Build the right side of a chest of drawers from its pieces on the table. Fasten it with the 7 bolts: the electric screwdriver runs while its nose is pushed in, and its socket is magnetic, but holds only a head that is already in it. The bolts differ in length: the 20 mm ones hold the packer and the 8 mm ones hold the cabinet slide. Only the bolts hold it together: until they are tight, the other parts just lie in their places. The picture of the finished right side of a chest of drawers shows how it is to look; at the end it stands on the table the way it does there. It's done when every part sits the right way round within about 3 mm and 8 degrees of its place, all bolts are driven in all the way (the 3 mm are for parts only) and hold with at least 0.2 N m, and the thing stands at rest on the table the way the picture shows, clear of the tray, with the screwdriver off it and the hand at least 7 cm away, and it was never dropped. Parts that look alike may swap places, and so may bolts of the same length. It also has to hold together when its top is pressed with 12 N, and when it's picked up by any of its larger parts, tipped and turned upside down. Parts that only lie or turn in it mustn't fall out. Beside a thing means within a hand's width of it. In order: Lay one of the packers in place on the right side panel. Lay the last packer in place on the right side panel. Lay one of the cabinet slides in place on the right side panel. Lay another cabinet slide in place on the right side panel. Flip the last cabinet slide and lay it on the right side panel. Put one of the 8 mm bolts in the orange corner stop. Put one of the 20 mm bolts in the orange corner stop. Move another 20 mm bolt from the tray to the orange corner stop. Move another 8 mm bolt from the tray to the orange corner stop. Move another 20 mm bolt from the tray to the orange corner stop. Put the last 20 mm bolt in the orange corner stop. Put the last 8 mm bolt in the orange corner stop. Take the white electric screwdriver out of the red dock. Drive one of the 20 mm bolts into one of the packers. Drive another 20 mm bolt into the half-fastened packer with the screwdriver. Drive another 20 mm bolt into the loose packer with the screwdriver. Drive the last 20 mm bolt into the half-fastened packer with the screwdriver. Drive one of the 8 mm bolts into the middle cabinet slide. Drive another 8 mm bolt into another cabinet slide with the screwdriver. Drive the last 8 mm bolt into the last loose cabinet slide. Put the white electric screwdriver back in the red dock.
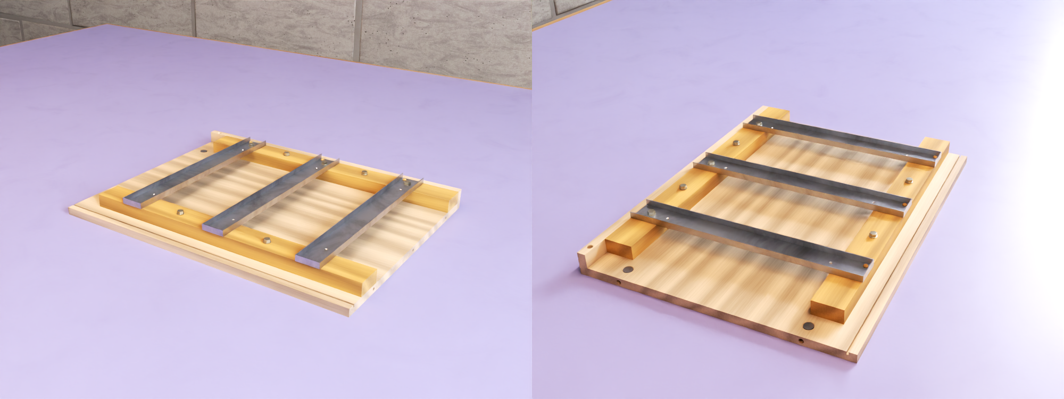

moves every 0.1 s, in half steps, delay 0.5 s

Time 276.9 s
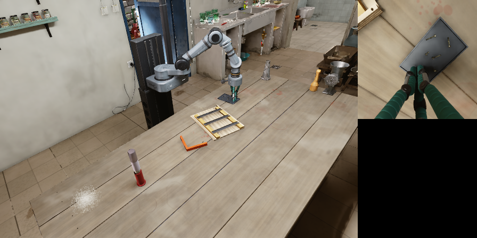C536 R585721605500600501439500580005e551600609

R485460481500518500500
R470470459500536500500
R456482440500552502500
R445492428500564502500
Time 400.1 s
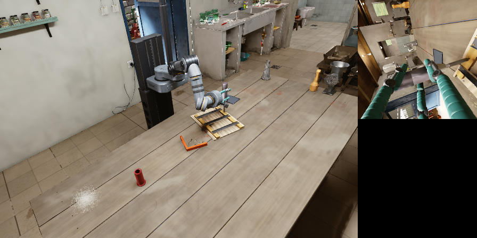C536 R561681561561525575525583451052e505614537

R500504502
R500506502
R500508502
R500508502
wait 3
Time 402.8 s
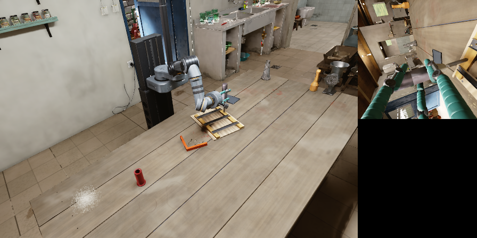C536 R561682561561526575525583451052e505615537

hold
hold
hold
R500506502
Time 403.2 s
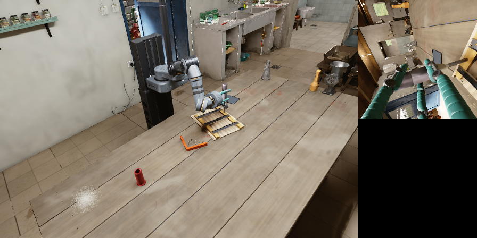C536 R561683561561525575525584451052e505615536

hold
hold
hold
hold
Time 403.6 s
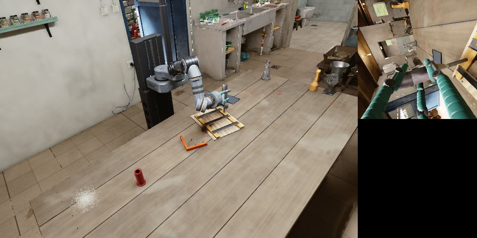C536 R561683561561525575525584451052e505615536

R501506504
hold
hold
hold
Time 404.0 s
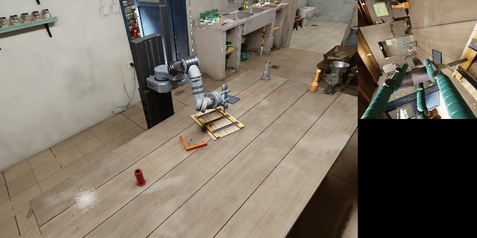C536 R561683561561525575525584451052e505616536

hold
R500506502
hold
hold
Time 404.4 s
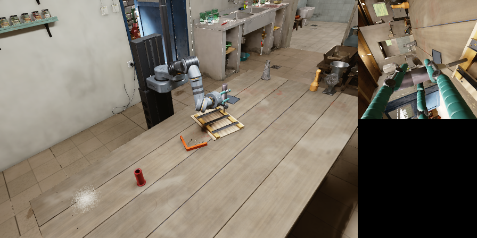C536 R561683561561526575525583451052e505615536

hold
hold
hold
hold
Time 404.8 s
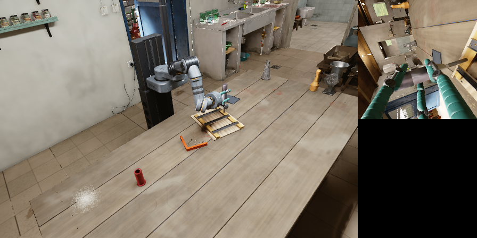C536 R561683561561525575525583451052e505616536

hold
R501506504
hold
hold
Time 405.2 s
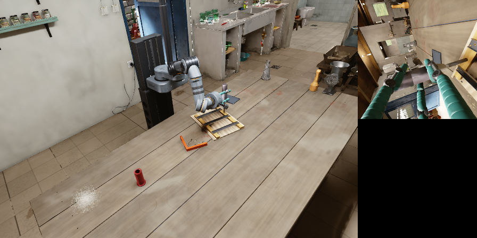C536 R561683561561525575525583451052e505616536

R500506502
hold
hold
hold
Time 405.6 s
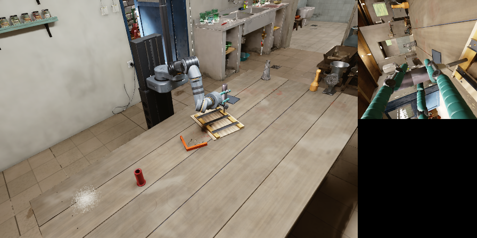C536 R561683561560526575526583451052e505616536

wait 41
R503504503
R503502505500500502500
R506500507498500502500
R506500509497500503500
R509500512495500505500
R512500518492500508500
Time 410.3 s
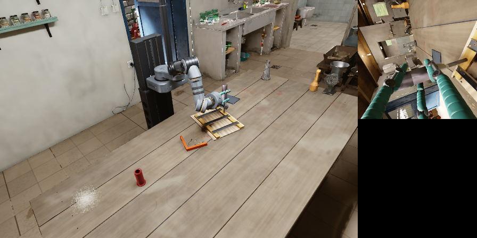C536 R561683561561525575525583451052e505616536

R518502525486498511500
R521504528483500514500
R523506530481500517500
R523508532481500517500
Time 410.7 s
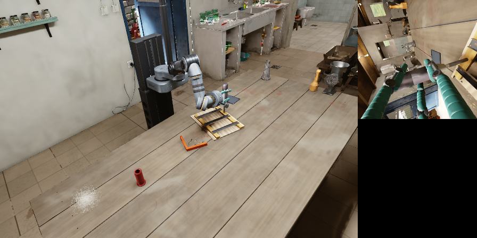C536 R562683562561530574522583448052e506612539

R524510534479498517500
R524512534479500517500
R523514532480500519500
R525514531478500519500
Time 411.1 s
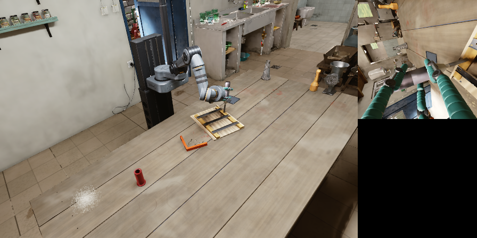C536 R567684567556547568513576437052e510602549

R523510530476500520500
R520500526475500518500
R511492520475498518500
R503488512477498515500
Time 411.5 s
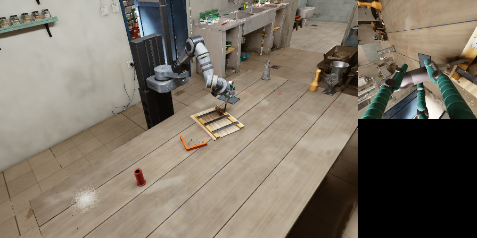C536 R572687574548566559503565424052e516594564

R483490496480494513500
R461496482482490510500
R437506467481488506500
R423512458483486506500
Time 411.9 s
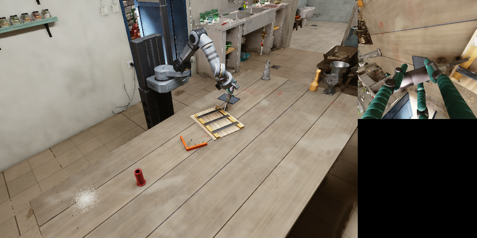C536 R576688580536582545495550414052e521587579

R416516453485484505500
R415518449483482506500
R412518448483482508500
R411516448483482508500
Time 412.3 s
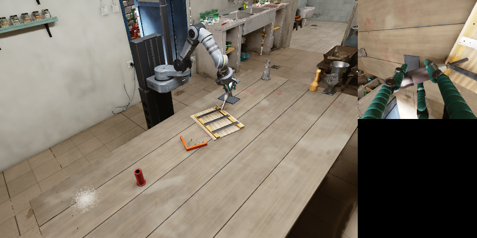C536 R568688577528590533497535407052e518583586

R410516446483482508500
R410518444485482507500
R409520442486482509500
R409520440486482509500
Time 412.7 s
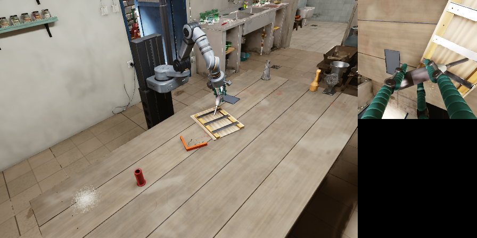C536 R552691567522594526506525403052e512581584

R409520440486482509500
R409520442486484509500
R414520444486484511500
R419522449488484511500
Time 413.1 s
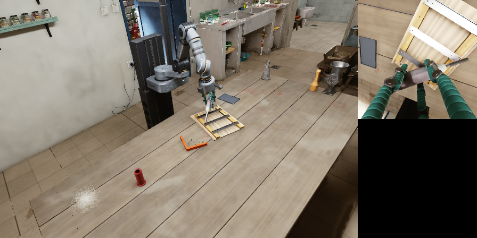C536 R530696554513598516520513403052e504580578

R438526461490488508500
R457532475493492506500
R479534488
R493532495
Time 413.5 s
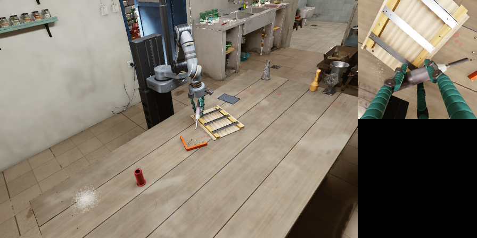C536 R511701541505600506532504405052e497581572

R498526498498500500500
R500520500
R500512502
R500506500
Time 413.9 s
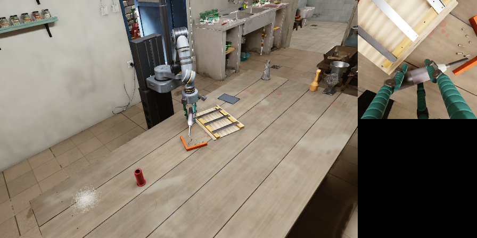C536 R501708535501600502538502408052e494584564

R500502500
hold
hold
hold
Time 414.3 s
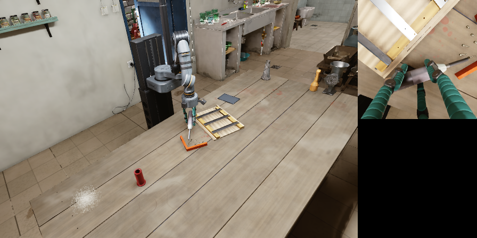C536 R501713535501600501538501408052e495587561

hold
R500498500498500500500
hold
hold
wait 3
